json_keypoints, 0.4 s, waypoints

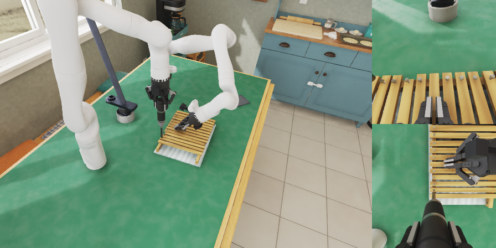R 287 -98 267, 0 0 -100, 100 8 0, 36. L 334 -1 71, -70 -12 -70, -7 99 -10, 4. Camera 678 -801 889, -26 69 -67, 92 40 5
{"right": {"points": [286.7, -98.0, 386.8, 259.5, -100.2, 266.6, 315.0, -95.9, 266.9]}, "left": {"points": [418.5, 13.6, 155.3, 333.2, 10.7, 70.2, 334.9, -13.0, 72.5]}}

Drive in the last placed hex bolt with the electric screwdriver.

{"right": {"points": [286.7, -98.1, 387.8, 264.3, -99.8, 267.7, 310.1, -96.2, 267.9]}, "left": {"points": [417.9, 14.1, 149.8, 332.9, 12.3, 64.1, 335.0, -14.3, 66.8]}}
